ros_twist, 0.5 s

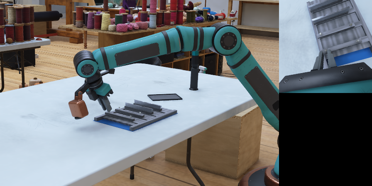R 694 549 49, -7 -50 -86, -99 14 0, 14. Base. Camera -409 1958 572, 54 -80 -25, -83 -56 2

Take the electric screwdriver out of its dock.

twist: {linear: {x: 0.001, y: 0.001, z: 0.017}, angular: {x: 0.00, y: 0.00, z: 0.00}}
gripper: {position: 0.018}
cmd_vel: {linear: {x: 0.000, y: 0.000}, angular: {z: 0.000}}
